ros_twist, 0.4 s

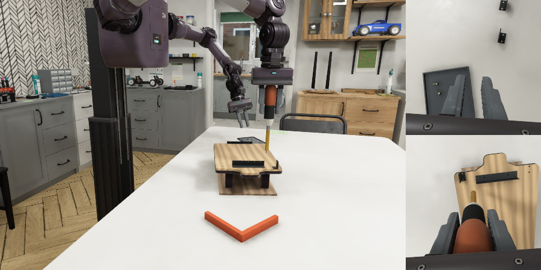R 587 -238 257, 0 -1 -100, -97 -23 0, 35. L 449 248 101, 32 -33 -89, -90 -40 -18, 20. Base. Camera 633 -1108 395, -27 93 -25, 96 28 1

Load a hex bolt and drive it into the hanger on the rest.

right_twist: {linear: {x: 0.016, y: -0.030, z: -0.012}, angular: {x: 0.01, y: 0.00, z: 0.05}}
right_gripper: {position: 0.000}
left_twist: {linear: {x: 0.027, y: 0.105, z: -0.040}, angular: {x: 0.49, y: 0.34, z: -0.27}}
left_gripper: {position: 0.020}
cmd_vel: {linear: {x: 0.000, y: 0.000}, angular: {z: 0.000}}
